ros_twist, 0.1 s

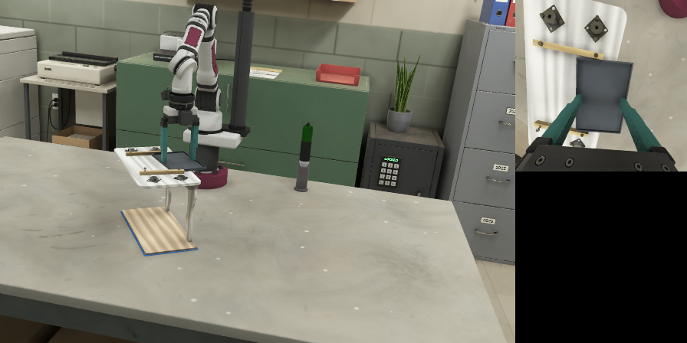R 396 36 205, 0 0 -100, -66 75 0, 71. Camera 1778 473 669, -94 -15 -32, -19 98 9

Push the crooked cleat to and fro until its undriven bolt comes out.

twist: {linear: {x: 0.004, y: 0.008, z: 0.000}, angular: {x: 0.00, y: 0.00, z: 0.00}}
gripper: {position: 0.061}
